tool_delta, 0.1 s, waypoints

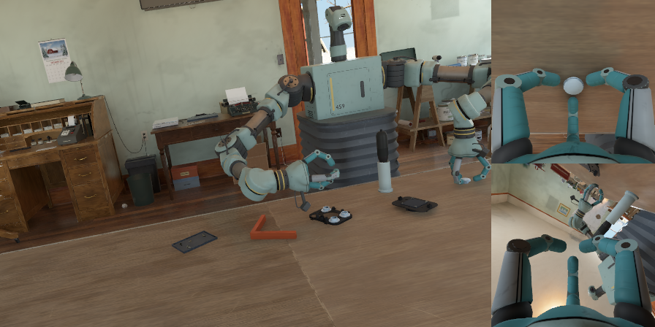R 214 339 1115, 99 0 13, -13 0 99, 23, tips 0 -20 133, 16 9 132, -17 9 132. L 652 482 1244, 0 100 0, -79 0 -61, 44, tips 0 30 133, 26 -15 133, -26 -15 133. Base. Camera 1247, -4 24 97, 99 15 0

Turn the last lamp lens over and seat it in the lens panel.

R500500499501501500501t500500500i500500500m500500500 L499500501500500500499t500498500i500500500m500500500 B500501500
